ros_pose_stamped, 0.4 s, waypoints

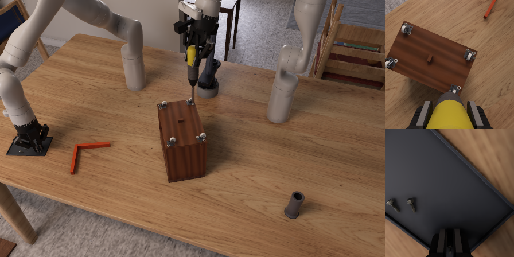R 551 -506 28, 0 0 -100, -86 51 0, 6. L 305 29 381, 24 -19 -95, -59 -81 1, 37. Camera 1150 309 967, -67 -22 -71, -32 95 1
right_pose: {position: {x: 0.5515, y: -0.5060, z: 0.0282}, orientation: {x: 0.497, y: -0.868, z: 0.000, w: 0.000}}
right_gripper: {position: 0.0064}
left_pose: {position: {x: 0.3048, y: 0.0294, z: 0.3807}, orientation: {x: 0.939, y: -0.308, z: 0.146, w: 0.051}}
left_gripper: {position: 0.0369}

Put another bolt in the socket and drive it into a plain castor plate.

right_pose: {position: {x: 0.5513, y: -0.5059, z: 0.0274}, orientation: {x: 0.497, y: -0.868, z: 0.000, w: 0.001}}
right_gripper: {position: 0.0059}
left_pose: {position: {x: 0.3047, y: 0.0296, z: 0.3821}, orientation: {x: 0.939, y: -0.308, z: 0.145, w: 0.050}}
left_gripper: {position: 0.0254}
